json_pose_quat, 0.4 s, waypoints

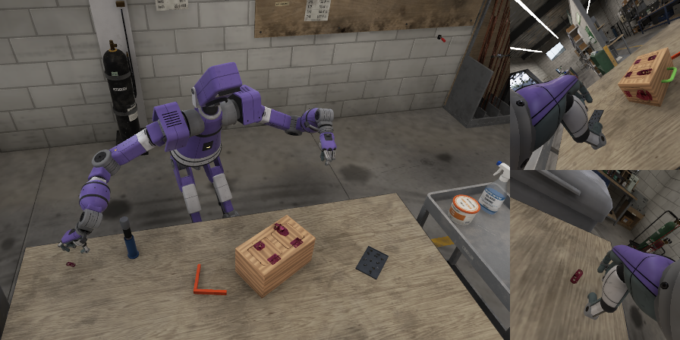R 235 -708 40, 4 -2 -100, -58 -81 -1, 30, tips 16 16 107, 16 78 108, 6 44 74, -10 40 66. L 490 371 296, 31 -14 -94, -85 40 -34, 30, tips 16 -16 107, 16 -78 108, 6 -44 74, -10 -40 66. Base. Camera 1483 -608 1386, -65 40 -64, 50 86 3
{"right": {"position": [0.235, -0.708, 0.040], "rotation": [0.004, 0.952, -0.307, 0.023], "gripper": 0.030, "thumb": [0.016, 0.016, 0.107], "index": [0.016, 0.078, 0.108], "middle": [0.006, 0.044, 0.074], "ring": [-0.010, 0.040, 0.066]}, "left": {"position": [0.490, 0.371, 0.296], "rotation": [0.095, -0.530, 0.830, -0.144], "gripper": 0.030, "thumb": [0.016, -0.016, 0.107], "index": [0.016, -0.078, 0.108], "middle": [0.006, -0.044, 0.074], "ring": [-0.010, -0.040, 0.066]}, "base": [0.000, 0.000, 0.000]}

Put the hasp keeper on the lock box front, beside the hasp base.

{"right": {"position": [0.255, -0.743, 0.003], "rotation": [0.005, 0.950, -0.311, 0.026], "thumb": [0.016, 0.015, 0.107], "middle": [0.006, 0.044, 0.075]}, "left": {"thumb": [0.015, -0.015, 0.107], "index": [0.016, -0.078, 0.107], "middle": [0.006, -0.044, 0.073]}}
